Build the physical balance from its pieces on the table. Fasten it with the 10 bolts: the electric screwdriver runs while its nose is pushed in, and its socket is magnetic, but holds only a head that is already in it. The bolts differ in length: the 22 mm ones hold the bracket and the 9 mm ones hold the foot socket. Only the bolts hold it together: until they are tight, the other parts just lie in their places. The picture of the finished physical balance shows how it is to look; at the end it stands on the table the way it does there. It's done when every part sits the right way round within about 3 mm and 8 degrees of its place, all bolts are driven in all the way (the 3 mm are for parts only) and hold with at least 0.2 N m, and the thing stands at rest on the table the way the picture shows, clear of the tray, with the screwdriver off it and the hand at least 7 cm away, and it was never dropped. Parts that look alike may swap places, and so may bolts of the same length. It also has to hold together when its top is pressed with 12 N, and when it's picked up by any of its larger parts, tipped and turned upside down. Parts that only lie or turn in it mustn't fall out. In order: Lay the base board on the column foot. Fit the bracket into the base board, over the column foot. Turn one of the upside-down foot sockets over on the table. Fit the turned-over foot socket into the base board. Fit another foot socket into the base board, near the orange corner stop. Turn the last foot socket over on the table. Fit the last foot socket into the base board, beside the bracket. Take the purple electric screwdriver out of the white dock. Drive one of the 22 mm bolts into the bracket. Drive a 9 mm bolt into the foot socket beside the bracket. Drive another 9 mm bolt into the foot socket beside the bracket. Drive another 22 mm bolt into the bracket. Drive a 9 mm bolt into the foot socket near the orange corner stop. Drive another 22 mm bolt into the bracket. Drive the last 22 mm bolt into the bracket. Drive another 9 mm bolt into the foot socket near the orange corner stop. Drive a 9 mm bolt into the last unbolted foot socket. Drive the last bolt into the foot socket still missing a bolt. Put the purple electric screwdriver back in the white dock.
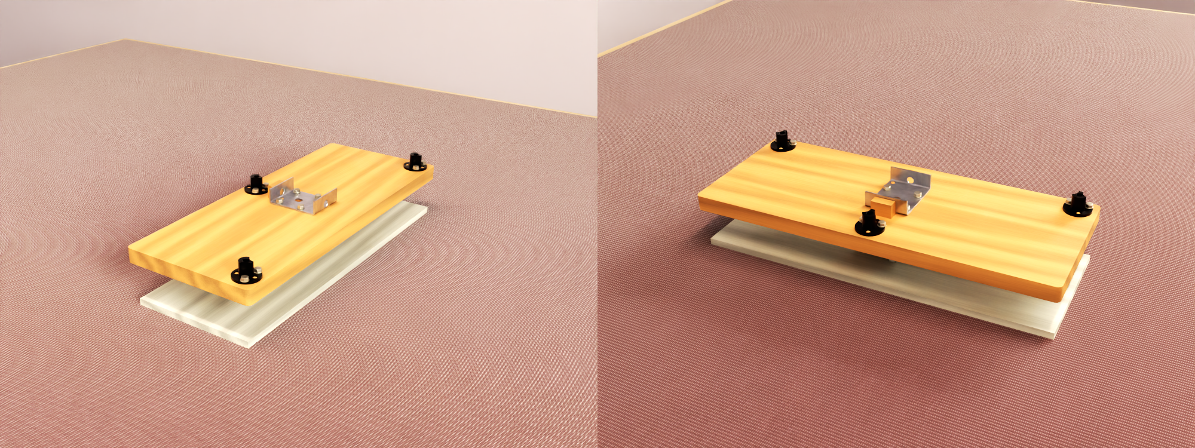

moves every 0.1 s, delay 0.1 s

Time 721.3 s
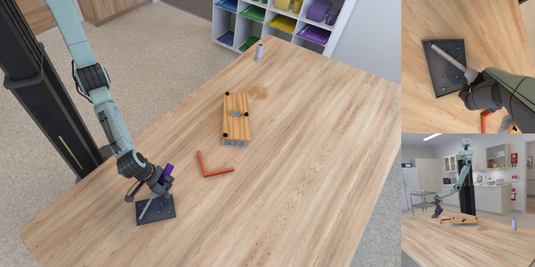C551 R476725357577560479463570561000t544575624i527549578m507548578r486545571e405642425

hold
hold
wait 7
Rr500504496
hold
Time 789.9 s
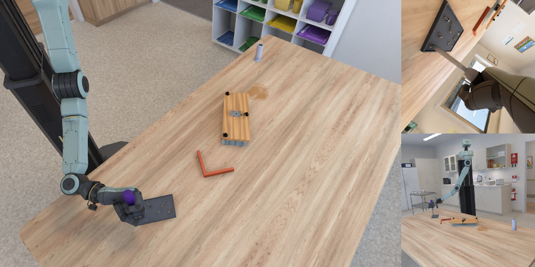C551 R452698317557505418582503557000t544576623i527549578m507548577r487545570e386644418

R502494503497498502500
R508494508494494505500i501508493r500502498
R514497513492490509500
R517499515492489511500
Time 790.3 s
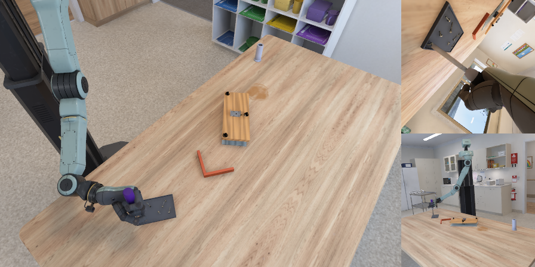C551 R455697320562504422577512562000t544576623i527549577m507548577r487545570e387645420

R518501516492489511500
R518503516492489511500
R517505516493489512500
R516506516494489513500
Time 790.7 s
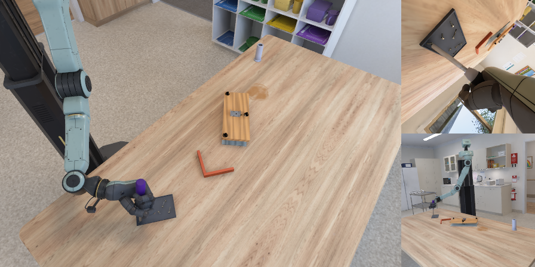C551 R463698327574505433562533571000t544576623i527549578m507548577r487545570e389646422

R516507516494490514500m499508495
R516508516494490514500
R516510516495490514500
R514511515495490514500
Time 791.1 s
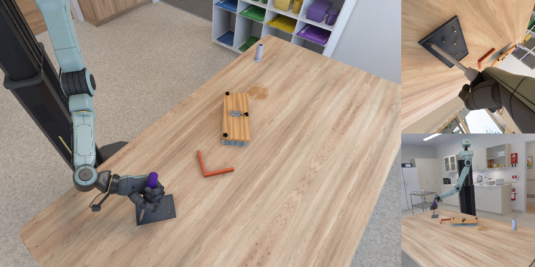C551 R471702335582514444542551575000t544576623i527549578m507548577r487545570e392646424

R513512515495491515500
R512513513496491515500
R512516512496491516500r500502499
R511517512496492516500
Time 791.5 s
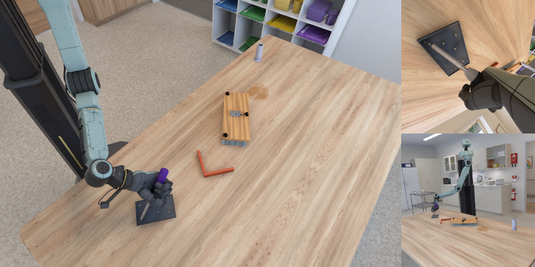C551 R476709342584528454519564574000t544576623i527549578m507548577r487545570e397646425

R510518513497493517500m500508496
R508518512497493517500
R507518510497493517500i500507493r499502498
R505519508498494518500
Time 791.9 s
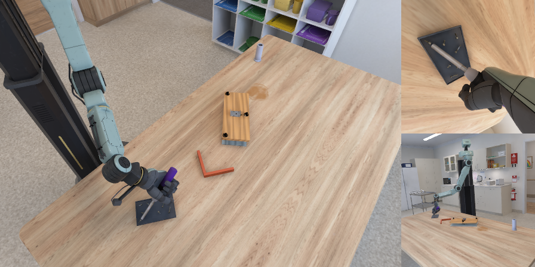C551 R480718348580546462494571571000t544576623i527549578m507549577r487546571e403644424

R504519507498495517500
R502512505499497511500
R501503502r500501497
Ri501507493
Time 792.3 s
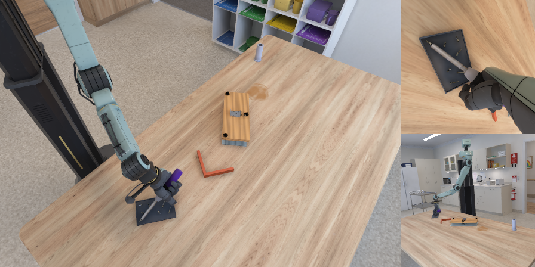C551 R482726350573559465476570567000t544576623i527549578m507549577r486546571e408642423

hold
R499499500500500501500
hold
Rm501507495r501501498
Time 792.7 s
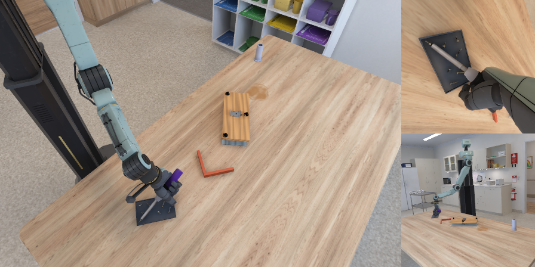C551 R481726350573559465476570567000t544576623i527549578m507549577r486545571e408642423

hold
hold
R500499500
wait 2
Rm499508495
Rr499501498
hold
Ri501507492
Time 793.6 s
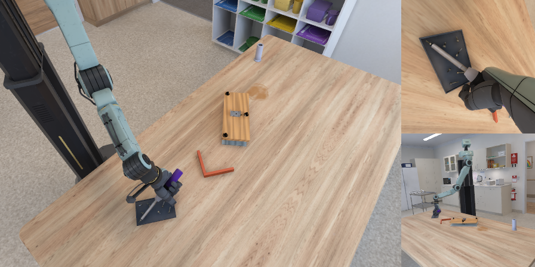C551 R482726350572559465476570567000t544576623i527549577m507548577r486545571e408642423

hold
Rm500508496
hold
hold
hold
hold
hold
Ri501507493r501501498
hold
hold
hold
hold
hold
Rm500507496r499502498
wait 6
Ri500507493
Rr500501498
hold
hold
hold
hold
R498499503500498501500i501507493
R493500510500491501500
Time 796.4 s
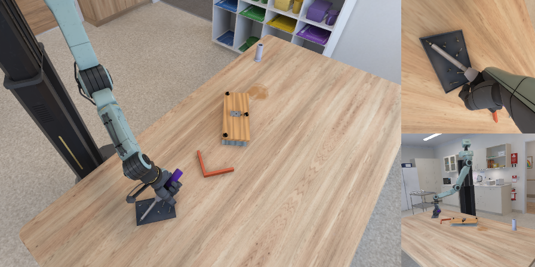C551 R481726350573559465476570567000t544576623i527549577m507548577r486545571e408642423

R489502516500486501500
R488503517500485501500
R489502512500488501500
R492501503501494501500
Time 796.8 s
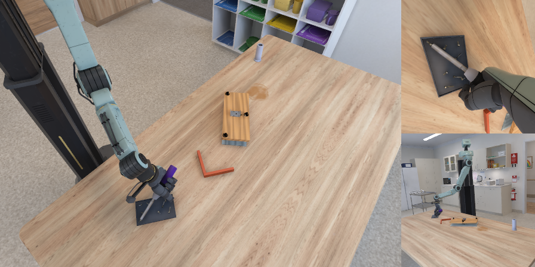C551 R477727357578559479463570561000t544576623i527549577m507548577r486545571e405644425

R496501496501498500500
R497500494
R498499494499501498500r501501497
R500496495496504493500
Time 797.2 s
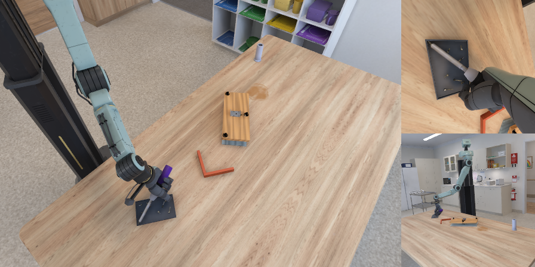C551 R475727356578559482461571559000t544576623i527549577m507548577r486545571e405644424

R501494495494507489500
R500493494493507487500
R499492495492507486500r500501498
R499492495492507486500
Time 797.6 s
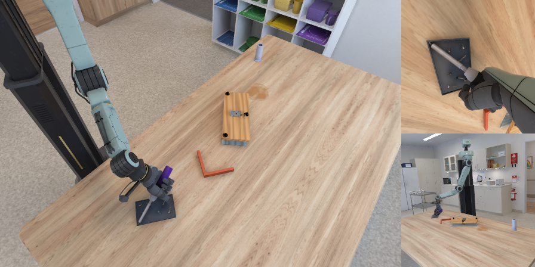C551 R476724353584544468478581555000t544576623i527549577m507548577r487545570e398649433

R499492495492507486500
R499492496492508486500
R498491497492507486500r499501498
R498491497492507486500
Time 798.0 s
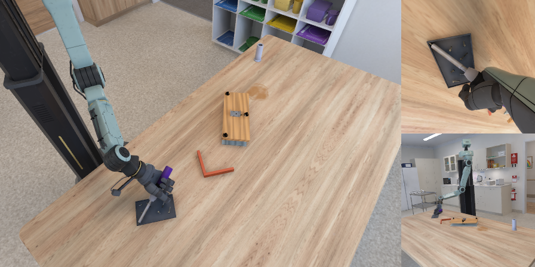C551 R476719350586522453502589545000t544576623i527549577m507548577r487545571e393653442

R498492498492507486500
R497493498492507486500
R496493498492507487500
R496492499492507487500
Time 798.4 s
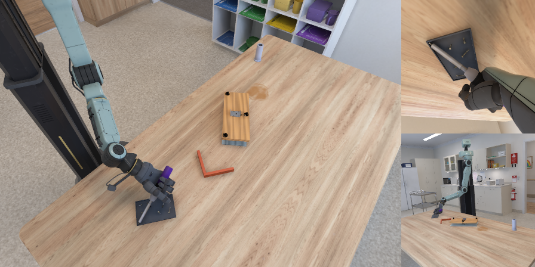C551 R475715348582498442525591533000t544576623i527549577m507548577r486545571e389655448

R496493499492507487500
R495493499492507488500
R495494500493506489500
R496495499496503493500
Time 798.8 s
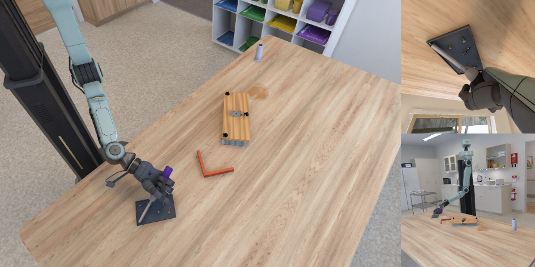C551 R472711348572476435545588518000t544576623i527549577m507548577r486545571e388655452

R497496497
R498496498r501501498
R500497500500499501500
R503499502502497505500
